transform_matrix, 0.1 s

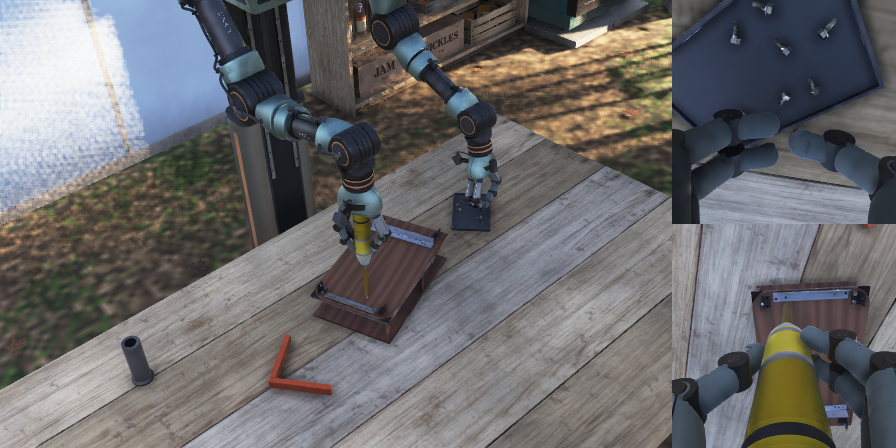R 567 -223 1013, 0 1 -100, -93 -36 -1, 23, tips 0 -20 145, 12 19 146, -12 21 147. L 459 261 788, 18 -1 -98, -13 99 -4, 6, tips 0 12 129, 12 -11 131, -12 -11 131. Base. Camera 1488 -938 2012, -63 45 -63, 63 77 -8
right matrix: 0.355 -0.935 0.004 0.567 -0.935 -0.355 0.010 -0.223 -0.008 -0.007 -1.000 1.013; gripper: 0.023; thumb: 0.000 -0.020 0.145; index: 0.012 0.019 0.146; middle: -0.012 0.021 0.147
left matrix: -0.974 -0.130 0.185 0.459 -0.135 0.991 -0.013 0.261 -0.181 -0.038 -0.983 0.788; gripper: 0.006; thumb: 0.000 0.012 0.129; index: 0.012 -0.011 0.131; middle: -0.012 -0.011 0.131
base: 0.000 0.000 0.000

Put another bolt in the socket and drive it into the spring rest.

right matrix: 0.355 -0.935 0.005 0.569 -0.935 -0.355 0.010 -0.228 -0.007 -0.008 -1.000 1.005; gripper: 0.009; thumb: 0.000 0.004 0.133; index: 0.012 0.001 0.139; middle: -0.012 0.000 0.139
left thumb: 0.000 0.012 0.130
